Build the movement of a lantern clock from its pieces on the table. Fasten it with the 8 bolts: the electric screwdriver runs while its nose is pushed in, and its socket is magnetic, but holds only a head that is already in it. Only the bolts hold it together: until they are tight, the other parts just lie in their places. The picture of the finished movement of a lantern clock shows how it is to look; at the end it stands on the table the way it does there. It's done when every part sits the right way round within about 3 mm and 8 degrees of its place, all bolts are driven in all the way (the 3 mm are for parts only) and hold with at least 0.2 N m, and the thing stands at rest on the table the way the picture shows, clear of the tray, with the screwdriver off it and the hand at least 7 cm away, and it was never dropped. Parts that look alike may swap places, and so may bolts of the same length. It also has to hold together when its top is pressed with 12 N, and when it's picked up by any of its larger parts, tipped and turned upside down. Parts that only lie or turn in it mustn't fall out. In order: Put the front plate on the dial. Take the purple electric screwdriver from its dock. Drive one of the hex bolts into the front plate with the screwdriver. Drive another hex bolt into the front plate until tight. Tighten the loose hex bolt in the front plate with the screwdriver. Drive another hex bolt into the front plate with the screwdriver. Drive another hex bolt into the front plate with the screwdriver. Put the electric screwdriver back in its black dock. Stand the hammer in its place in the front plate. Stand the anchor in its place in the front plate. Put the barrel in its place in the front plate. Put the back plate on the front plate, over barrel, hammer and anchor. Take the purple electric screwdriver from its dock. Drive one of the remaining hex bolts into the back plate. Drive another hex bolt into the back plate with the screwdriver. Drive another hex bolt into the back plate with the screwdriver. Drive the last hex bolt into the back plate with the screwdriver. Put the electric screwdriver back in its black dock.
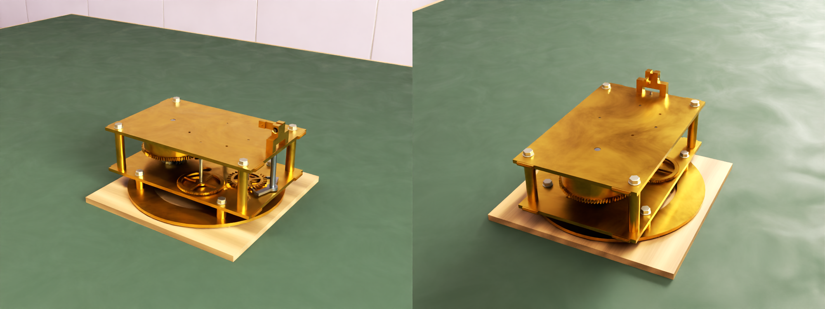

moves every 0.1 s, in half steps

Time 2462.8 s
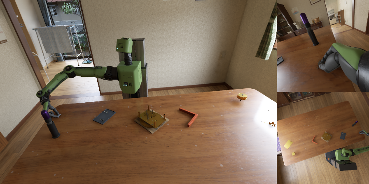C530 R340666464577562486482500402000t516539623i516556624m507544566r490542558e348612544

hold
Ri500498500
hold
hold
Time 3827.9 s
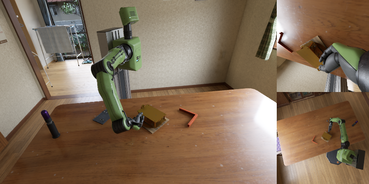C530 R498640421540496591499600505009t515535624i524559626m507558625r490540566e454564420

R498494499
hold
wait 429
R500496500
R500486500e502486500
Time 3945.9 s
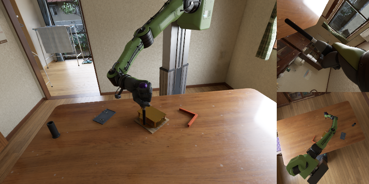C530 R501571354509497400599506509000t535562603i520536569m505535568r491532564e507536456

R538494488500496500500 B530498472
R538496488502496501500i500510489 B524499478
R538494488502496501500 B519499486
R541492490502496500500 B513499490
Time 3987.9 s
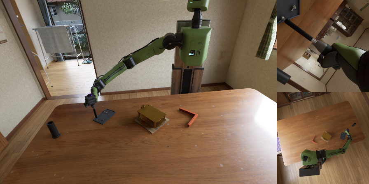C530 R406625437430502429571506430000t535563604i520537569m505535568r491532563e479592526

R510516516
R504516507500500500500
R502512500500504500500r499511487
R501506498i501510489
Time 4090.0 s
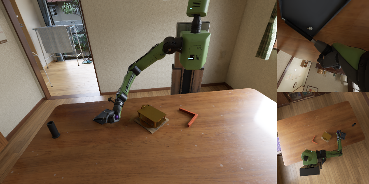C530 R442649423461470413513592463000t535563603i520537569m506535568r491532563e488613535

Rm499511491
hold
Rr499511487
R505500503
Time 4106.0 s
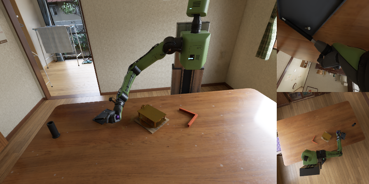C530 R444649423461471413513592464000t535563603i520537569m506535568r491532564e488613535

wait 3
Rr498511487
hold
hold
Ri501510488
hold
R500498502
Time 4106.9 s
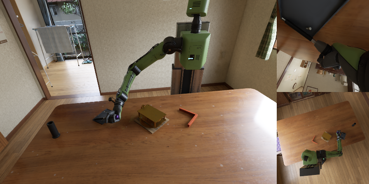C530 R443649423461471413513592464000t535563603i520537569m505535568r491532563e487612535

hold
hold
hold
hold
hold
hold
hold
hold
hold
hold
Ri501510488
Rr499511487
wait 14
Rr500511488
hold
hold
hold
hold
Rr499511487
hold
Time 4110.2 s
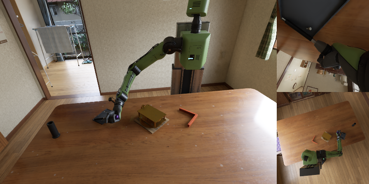C530 R443649423461471413513592464000t535563603i520537569m505535568r491532564e487612535

hold
hold
hold
Rr498511487
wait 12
Rr499511488
hold
hold
hold
hold
R503498503
R505498505502498500500
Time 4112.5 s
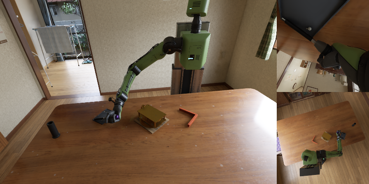C530 R443649424461471413513592464000t535563603i520537569m505536568r491532564e487612535

R507498504502496500500
R509496504500494502500
R511492503502494501500
R511490503504496499500
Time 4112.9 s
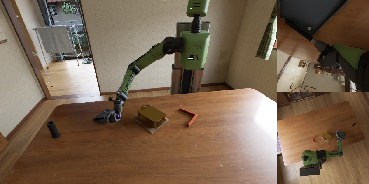C530 R445649424464472411514593465000t535563603i520537569m505536568r491532564e487611536

R511486503506498499500r500511487
R511480501506498499500
R513472501508496498500
R511470501510496498500
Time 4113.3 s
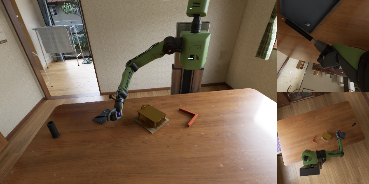C530 R447645424465476409516594469000t535563603i520537569m505535568r491532563e483605538

R509474502508498498500r499511487
R508482500506498499500
R504490501
hold
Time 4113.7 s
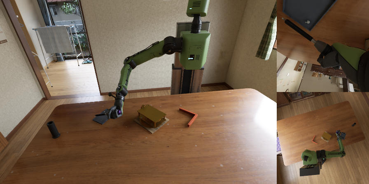C530 R448642424466479408517594472000t535563603i520537569m505535568r491532563e480598538

hold
hold
Rr498511487
hold
hold
hold
hold
hold
hold
hold
hold
Rr499511487
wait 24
Rr500511487
hold
hold
hold
Rm500511490r499511487
hold
hold
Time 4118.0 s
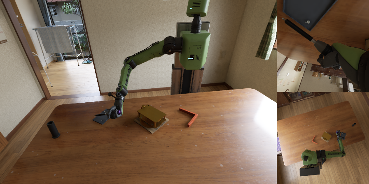C530 R448642424466479408517594472000t535563603i520537569m506535568r491532563e480598538

hold
Rm500512491
hold
Rr498511488
hold
hold
hold
hold
hold
hold
hold
hold
hold
Rm500512491
hold
hold
hold
hold
Rr499511487
hold
hold
hold
hold
Rm499512491
hold
hold
hold
hold
hold
hold
hold
hold
Rm500512491
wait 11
Rr500511488
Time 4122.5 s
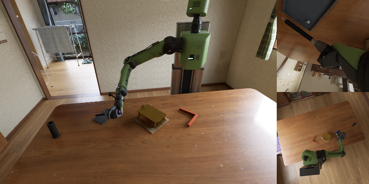C530 R448642424466479408517594472000t535563603i520537569m505535568r491532563e480598538

hold
Rm500512492
Rr499511488
Ri502509488
hold
Rm500512491
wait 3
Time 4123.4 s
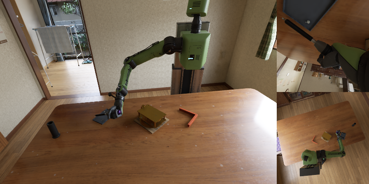C530 R448642424466479408518594472000t535563603i520537569m506536568r491532564e480598538

Rr498511487
hold
hold
Ri501510488
hold
hold
hold
hold
hold
Rm500511491
hold
hold
hold
hold
Rr499511487
Ri501510488
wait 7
R502488501e502490501
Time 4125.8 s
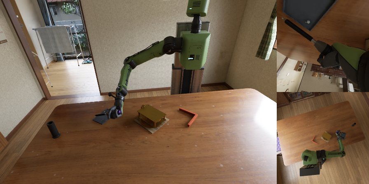C530 R448642424466479408518594472000t535563603i520537569m506535568r491532563e480598538

R502472501e502474501
R502454501e500456502
R501446504m499512491e500444500
R501440504e500438502
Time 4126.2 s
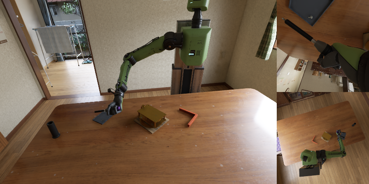C530 R448633424466479408517594472000t535563603i520537569m505535568r491532563e480591538

R501442504e502442501
R503448503e505450503
R503462503e507466502
R501480504
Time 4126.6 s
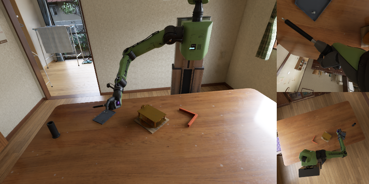C530 R448623424466479408517594472000t535563603i520537569m505535568r491532563e480581538

hold
hold
hold
hold
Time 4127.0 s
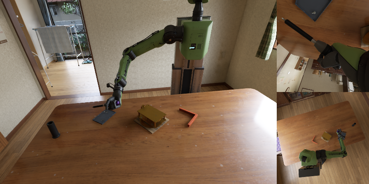C530 R448624424466479408518594472000t535563603i520537569m505535568r491532563e480580538

hold
R502496501m500511491
hold
hold
hold
hold
hold
hold
Rm500512491
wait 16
Rr500511487
hold
hold
R502498501500498500500
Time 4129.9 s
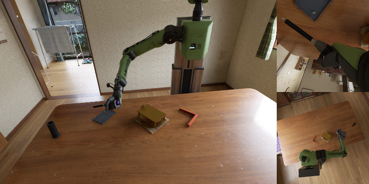C530 R448623424466479408518594472000t535563603i520537569m505535568r491532563e480580538

R507498502499494496500r499511487
R515496500497492488500
R522490498496490483500
R532486498494486477500
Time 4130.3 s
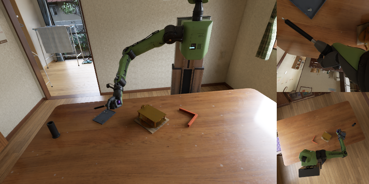C530 R451623424470479407526592471000t535563603i520537569m505535568r491532563e479578538

R539484498495482474500
R541484500497482472500r498511487
R541484500498482469500
R541484500498482468500
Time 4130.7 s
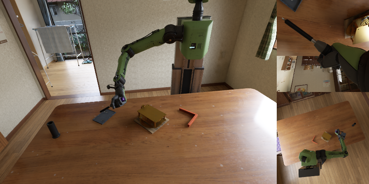C530 R459620423477481405548583472000t535563603i520537569m505535568r491532563e477574538

R541482500500482469500
R542482502500482469500
R540480502502480468500
R540480504503482470500
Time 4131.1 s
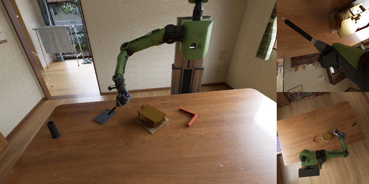C530 R468617423486485402569569479000t535563603i520537569m505535568r491532563e476570537

R540478504505482470500
R541476506505482470500
R541478506505482470500
R541476506507482469500
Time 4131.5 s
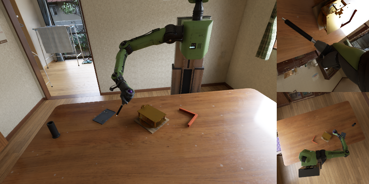C530 R476613424495490401585552491000t535563603i520537569m505535568r491532563e475567536

R539476508507482469500
R539476508509482469500
R540474510509482471500
R538472511509482471500r499511488
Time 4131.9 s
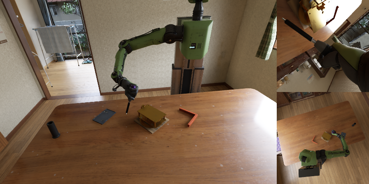C530 R485609426506495400595532504000t535563603i520537569m505535568r491532563e474565535

R534472512510482473500
R532474512508482475500
R528478511507484480500
R523482511508488482500
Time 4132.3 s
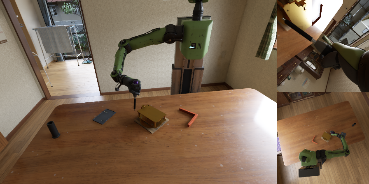C530 R492604428518499402598514517000t535563603i520537569m505535568r491532563e474564534

R518486508507490486500
R514490505504494493500
R509494502501496498500
hold
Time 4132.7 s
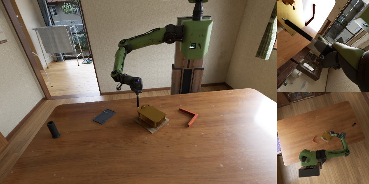C530 R495602429523500403597506523000t535563603i520537569m505535568r491532563e474564534

hold
R500500500502500500500
Rr500511487
hold
hold
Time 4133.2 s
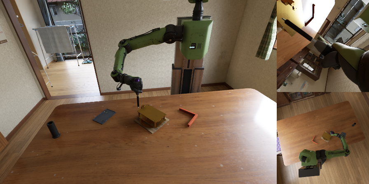C530 R495602430523500403597506523000t535563603i520537569m505535568r491532563e474564534

hold
hold
hold
Rr499511487
hold
hold
hold
hold
Rr498511487
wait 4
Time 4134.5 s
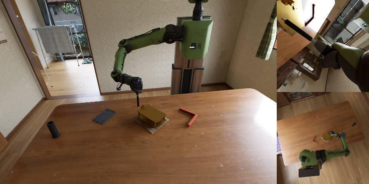C530 R495602430523500403597506523000t535563603i520537569m505535568r491532563e474564534

hold
hold
hold
hold
hold
hold
Rr499511488
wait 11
Rr500511487
hold
hold
hold
hold
hold
Rr499511488
hold
hold
hold
hold
Rr498511487
hold
hold
hold
hold
hold
hold
hold
hold
hold
hold
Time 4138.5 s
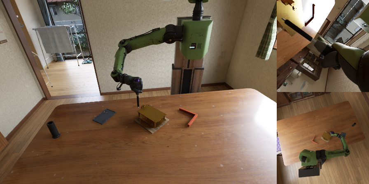C530 R495602430523500403597506523000t535563603i520537569m505535568r491532563e474564534

Rr499511488
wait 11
Rr500511487
hold
hold
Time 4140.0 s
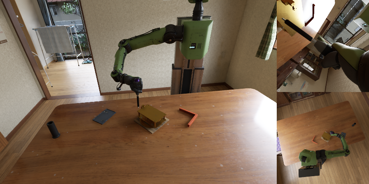C530 R495602430523500403597506523000t535563603i520537569m505535568r491532563e474564534

hold
hold
hold
Rr499511487
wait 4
Rr498511488
hold
hold
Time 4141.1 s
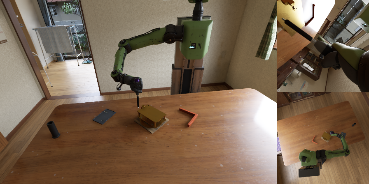C530 R495602430523500403597506523000t535563603i520537569m505535568r491532563e474564534

hold
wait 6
Rr499511487
R501500498
R501504496502504501500
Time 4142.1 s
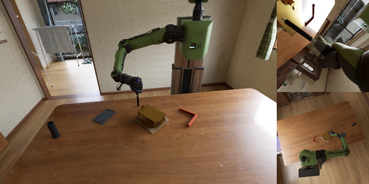C530 R495602429523500403597506523000t535563603i520537569m505535568r491532563e474564534

R501508496502506501500
R501514496504508501500
R500522498504510499500
R496526499502512500500
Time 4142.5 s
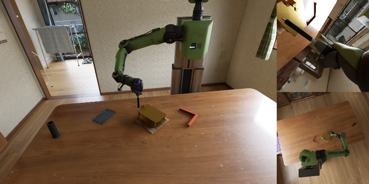C530 R495605429517502401598506517000t535563603i520537569m505535568r491532563e474566535

R496524499502512500500
R498516499502508500500
R500508498
hold
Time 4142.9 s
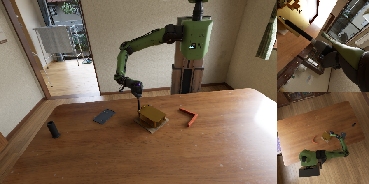C530 R494609429511502401599505511000t535563603i520537569m505535568r491532563e476569537

hold
hold
Rr500511487
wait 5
Rr499511488
hold
hold
hold
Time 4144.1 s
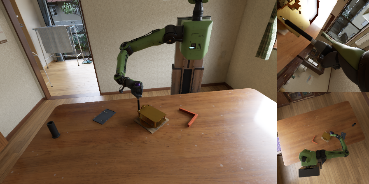C530 R494609429511502401599505511000t535563603i520537569m505535568r491532563e475569537

hold
Rr498511487
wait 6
Rm500512492
hold
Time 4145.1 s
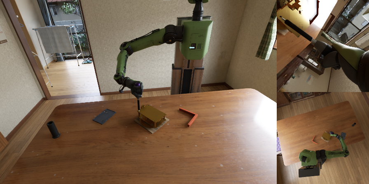C530 R494609429511502401599505511000t535563603i520537569m505536568r491532563e475569537

hold
Rr499511488
Rm500512491
hold
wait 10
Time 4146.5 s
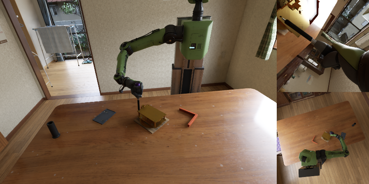C530 R494609429511502401599505511000t535563603i520537569m506536568r491532564e475569537

Rr500511487
Ri502509488
hold
hold
Rr499511487
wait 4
Rr498511487
Ri501510488
hold
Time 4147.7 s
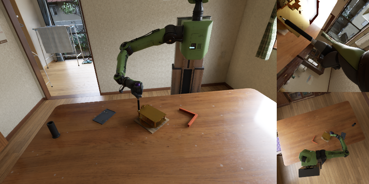C530 R494609429511502401599505511000t535563603i520537569m505535568r491532563e475569537

hold
Rm499511491
hold
hold
hold
hold
Ri501510488
hold
hold
hold
Rm500512491
hold
hold
Rr499511488
hold
hold
hold
hold
hold
Rm500512491r500511487
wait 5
Rr499511487
hold
hold
hold
hold
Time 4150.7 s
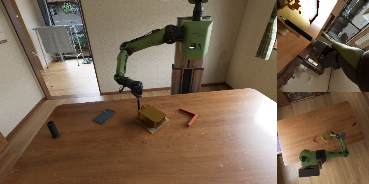C530 R494609429511502401599505511000t535563603i520537569m505535568r491532563e475569537

R500500502
R500502502r498511488
hold
R500500500500502502500
hold
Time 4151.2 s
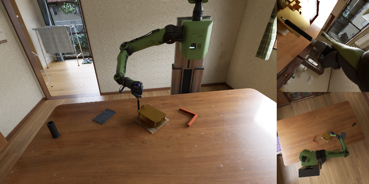C530 R494610429511502401599506511000t535563603i520537569m505535568r491532563e476569537

hold
R502498500502500500500
hold
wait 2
R500500500
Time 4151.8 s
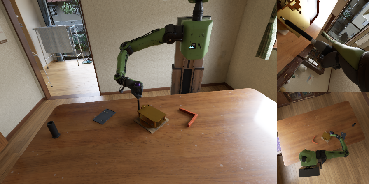C530 R494610429510502401599506511000t535563603i520537569m505535568r491532563e476569537

Rr499511487
hold
hold
hold
hold
hold
hold
hold
hold
hold
hold
hold
hold
Rr500511487
hold
hold
hold
Rm500512491
hold
Rr499511487
hold
hold
hold
hold
Rr498511488
hold
hold
hold
hold
hold
hold
hold
hold
hold
hold
Rr499511487
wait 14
Rr500511488
hold
hold
hold
hold
Rr499511487
hold
hold
hold
hold
Rr498511487
hold
hold
hold
Rm499512491
hold
hold
hold
hold
Rm500512491
hold
Rr499511488
hold
hold
hold
hold
hold
Rm500512491
hold
Rr500511487
hold
hold
hold
hold
hold
Rr499511487
hold
hold
hold
hold
Rr498511487
hold
hold
hold
hold
hold
hold
hold
hold
hold
Rr499511488
hold
hold
hold
hold
hold
hold
hold
hold
hold
Ri502510488
Rr500511487
hold
Rm500512491
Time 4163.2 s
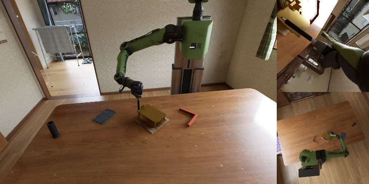C530 R494610429510502401599506510000t535563603i520537569m506535568r491532563e476569537

hold
hold
hold
Rr499511487
hold
hold
Ri501510488r498511487
hold
hold
hold
hold
hold
hold
hold
hold
hold
Rr499511488
hold
hold
hold
hold
Ri501510488
hold
hold
hold
hold
hold
hold
hold
hold
hold
hold
hold
hold
hold
hold
hold
R502500501
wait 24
Rr500511487
Rm499512491
hold
hold
hold
Rr499511487
hold
hold
hold
hold
hold
Rm500512491r498511487
hold
hold
hold
hold
hold
hold
hold
hold
Rr499511488
hold
Rm500512491
hold
hold
hold
hold
hold
hold
hold
Rr500511487
hold
hold
hold
hold
hold
Rr499511487
hold
hold
hold
hold
Rr498511487
hold
hold
hold
hold
hold
hold
hold
hold
Rm501512492
hold
hold
Rm500512491r499511487
hold
R500502500
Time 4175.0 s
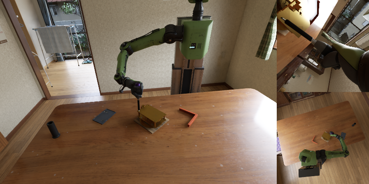C530 R494610429510502401599506511000t535563603i520537569m506536568r491532563e476569537

R500506500
R500510500m499512491
hold
R501502498
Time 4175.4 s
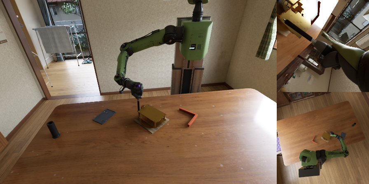C530 R494612429510502401599506510000t535563603i520537569m505536568r491532563e476571537

hold
hold
hold
hold
hold
hold
hold
hold
hold
hold
Rr500511488
hold
hold
hold
hold
Rr499511487
hold
hold
hold
hold
hold
Rr498511487
hold
hold
hold
hold
hold
hold
Rm500511491
hold
hold
Rr499511487
hold
hold
hold
hold
hold
hold
hold
hold
hold
hold
hold
Rr500511487
hold
hold
Rm500512491
hold
hold
Rr499511487
hold
hold
hold
hold
Rr498511487
hold
hold
hold
hold
hold
hold
hold
hold
hold
hold
hold
Rr499511487
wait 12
Rr500511488
hold
hold
hold
hold
Rr499511487
hold
hold
hold
hold
Rr498511487
Rm499512491
hold
hold
hold
hold
hold
Ri502510489
hold
hold
Rm500512491
Rr499511487
hold
hold
hold
hold
Ri501510488
hold
hold
R500500500
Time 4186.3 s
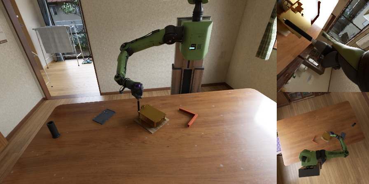C530 R494612429510502401599506510000t535563603i520537569m505535568r491532563e476571537

R498500500m500512491
R498500500500500498500
R498500499r500511487
hold
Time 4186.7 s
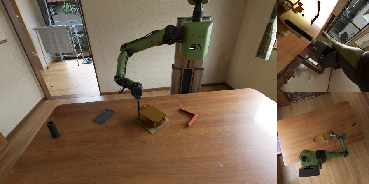C530 R493612429510501401599505510000t535563603i520537569m505535568r491532563e476571537

R500502498502502500500
R501502498
hold
R500502498500502500500r499511487
